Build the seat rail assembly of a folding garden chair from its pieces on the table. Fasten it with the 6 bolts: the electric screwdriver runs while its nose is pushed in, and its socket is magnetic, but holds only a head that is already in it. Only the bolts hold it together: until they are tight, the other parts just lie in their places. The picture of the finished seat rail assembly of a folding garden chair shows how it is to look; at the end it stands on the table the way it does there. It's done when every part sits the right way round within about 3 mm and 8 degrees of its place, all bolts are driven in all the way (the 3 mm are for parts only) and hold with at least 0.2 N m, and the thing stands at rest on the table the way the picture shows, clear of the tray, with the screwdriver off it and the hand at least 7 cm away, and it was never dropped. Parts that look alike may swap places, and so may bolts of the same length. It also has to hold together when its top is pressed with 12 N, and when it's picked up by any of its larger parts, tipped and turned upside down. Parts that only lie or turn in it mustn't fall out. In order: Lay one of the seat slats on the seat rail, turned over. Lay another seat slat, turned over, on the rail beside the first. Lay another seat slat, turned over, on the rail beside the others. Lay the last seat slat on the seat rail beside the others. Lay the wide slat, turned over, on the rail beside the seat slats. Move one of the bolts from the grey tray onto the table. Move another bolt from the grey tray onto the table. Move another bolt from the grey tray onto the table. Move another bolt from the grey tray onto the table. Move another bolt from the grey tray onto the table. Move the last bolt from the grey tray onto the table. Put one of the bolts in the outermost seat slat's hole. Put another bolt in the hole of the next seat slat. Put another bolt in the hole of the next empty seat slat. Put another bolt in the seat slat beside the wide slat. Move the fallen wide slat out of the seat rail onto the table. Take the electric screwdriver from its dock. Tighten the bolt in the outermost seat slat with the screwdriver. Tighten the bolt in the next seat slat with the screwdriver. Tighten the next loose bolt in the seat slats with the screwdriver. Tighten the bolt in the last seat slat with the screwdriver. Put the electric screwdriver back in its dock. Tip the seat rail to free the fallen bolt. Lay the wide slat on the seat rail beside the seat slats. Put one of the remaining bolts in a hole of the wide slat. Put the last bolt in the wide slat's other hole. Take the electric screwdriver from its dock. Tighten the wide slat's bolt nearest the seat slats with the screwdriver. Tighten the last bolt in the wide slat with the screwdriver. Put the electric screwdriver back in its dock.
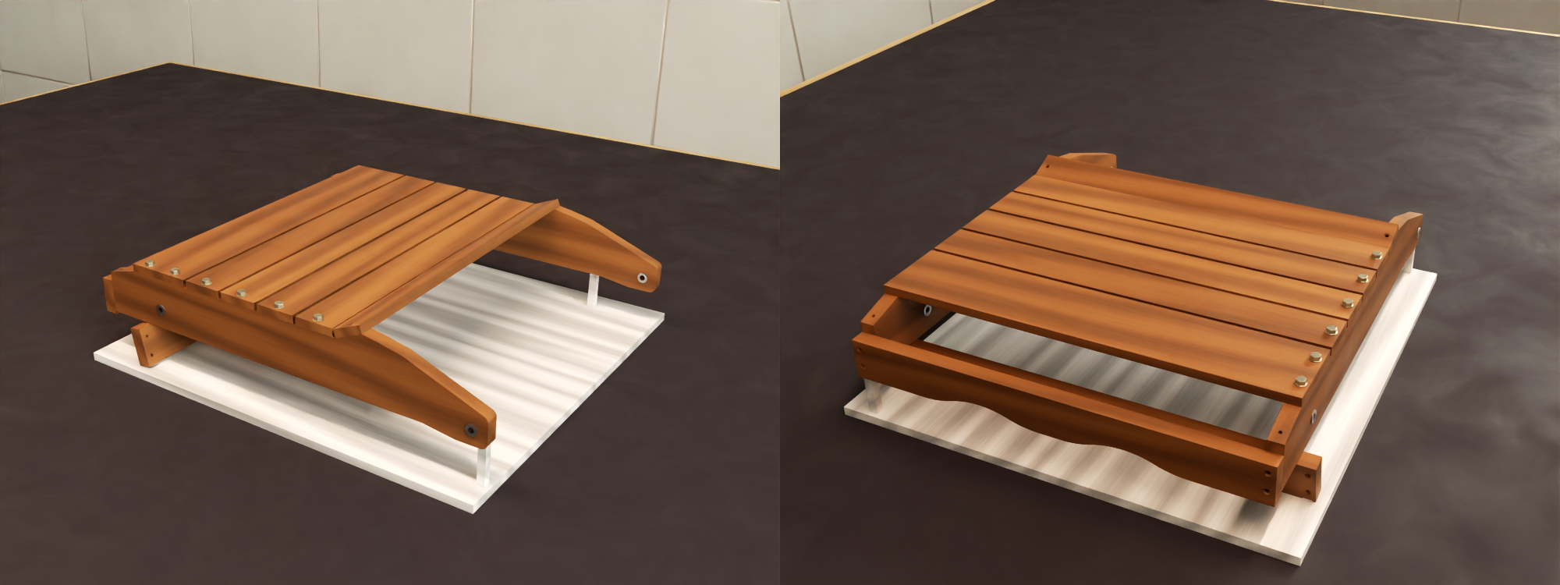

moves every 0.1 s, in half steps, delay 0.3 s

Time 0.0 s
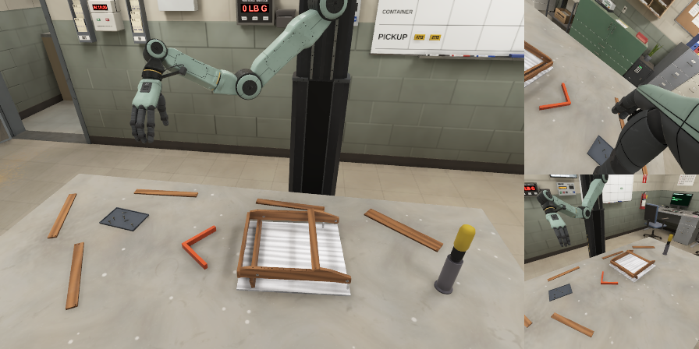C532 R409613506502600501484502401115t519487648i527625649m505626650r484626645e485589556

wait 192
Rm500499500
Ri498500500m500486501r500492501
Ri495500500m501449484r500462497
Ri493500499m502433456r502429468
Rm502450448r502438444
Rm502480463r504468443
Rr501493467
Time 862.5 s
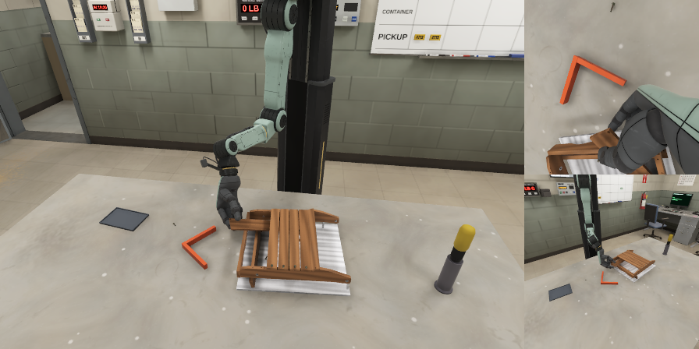C532 R477674456540525412468594512016t519531649i520581650m508552590r487548580e511634577

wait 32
Rt500502500
Rt500505500i500497501
Rt500506500i500496501
Rt500506500i500495500
Rt500505500i501493500
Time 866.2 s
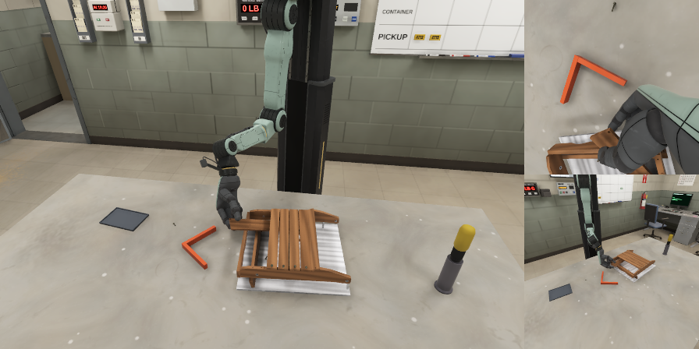C532 R477674456541525412467594512016t519532649i520581650m508552590r487548580e511634577

Rt500505500i501493500
Rt500505500i501493500
Rt500505500i501493500
Rt500505500i501493500
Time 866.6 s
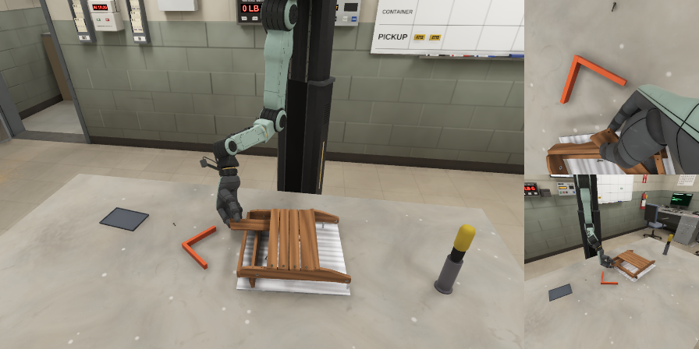C532 R477674456541525412467594512006t520539649i521575651m508552590r487548580e511634577

Rt500505499i501493499
Rt500503499i501495498
Rt500507498i501492498m500500498r500500498
Rt501507498i501492498m500499496r500500496
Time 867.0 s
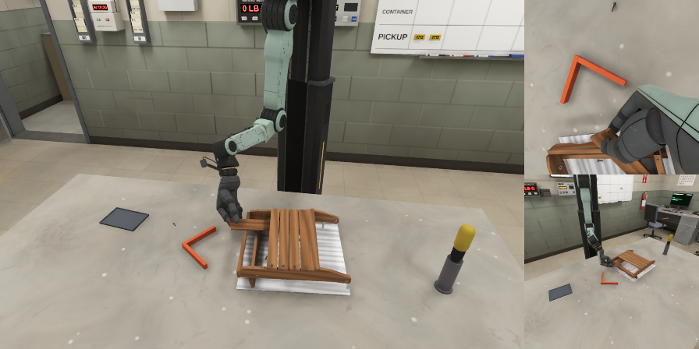C532 R477674456541525412467594512000t520545649i522567651m508552590r487548580e511634577

hold
Rt501507498m500500496r500500496
Ri501493498m500500496r500500497
Rm500500496r500500497
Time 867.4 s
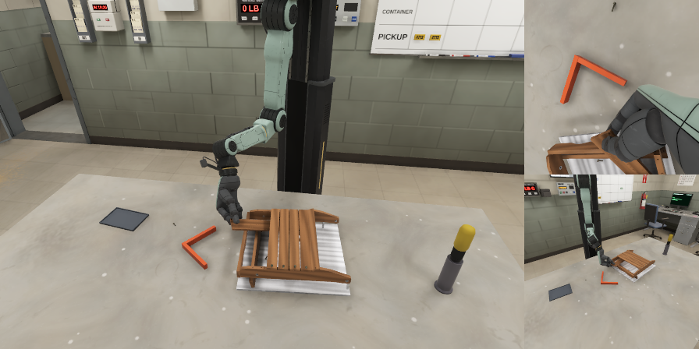C532 R477674456541525412467594512000t519548648i522562650m508552588r487548578e511634577

Rm500500496r500501497
Ri501492497m500500496r500501497
Rm500500497r500501497
Rm500501497r500501498
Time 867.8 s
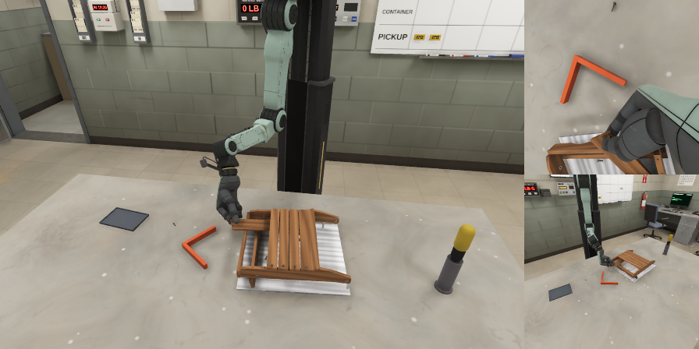C532 R477674456541525412467594512000t520548648i522562650m508552583r487548574e511634577

Ri501493498r500501498
Rm500501498r500501499
hold
Rm500501500
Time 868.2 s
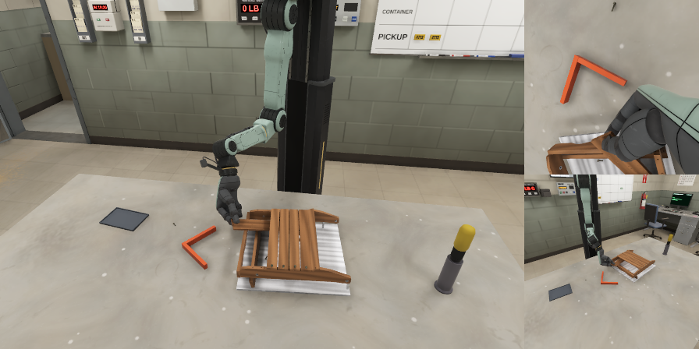C532 R477674456541525412467594512000t519548649i522562650m508552579r487550570e511634577

hold
Rt501508498
hold
hold
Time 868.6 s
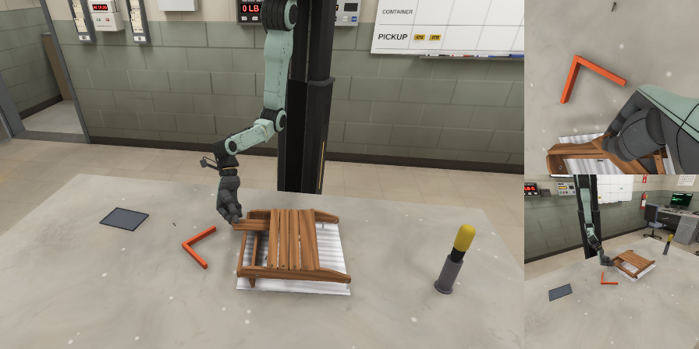C532 R477674456541525412467594512000t519548649i522562650m508553576r487551568e511634577

hold
Ri501492497
hold
hold
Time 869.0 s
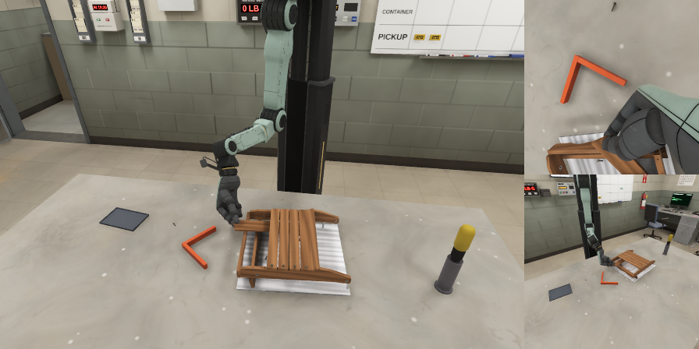C532 R477674456541525412468594512000t519548649i522562650m508554577r487551568e511634577

hold
hold
hold
hold
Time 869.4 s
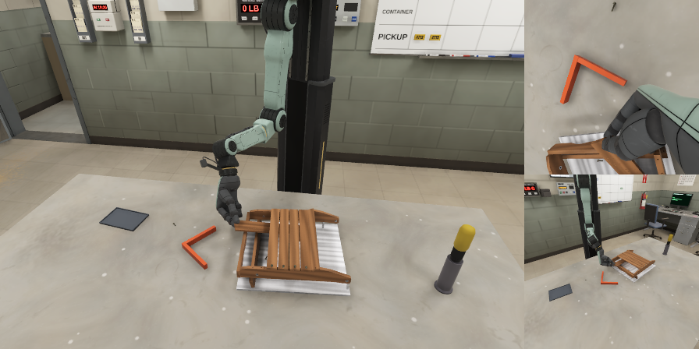C532 R477674456541525412467594512000t519548649i522562650m508554577r487551568e511634577

hold
hold
hold
Ri501495498
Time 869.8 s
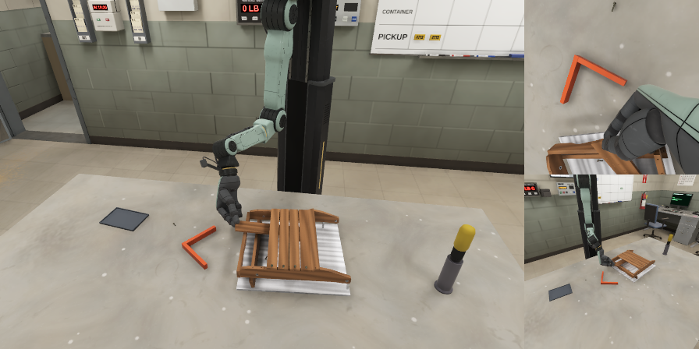C532 R477674456541525412467594512000t519548649i522562650m508554577r487551568e511634577

hold
hold
hold
hold
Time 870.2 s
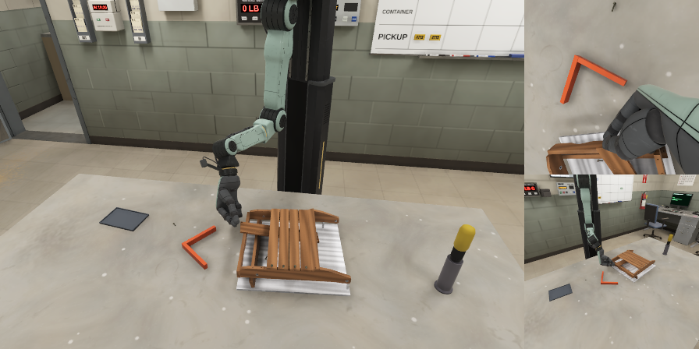C532 R477674456541525412467594512000t519550648i523560650m508554577r487551568e511634577

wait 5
R496496499
R490494497
R483492496
R477490494
R472490493
R471492492
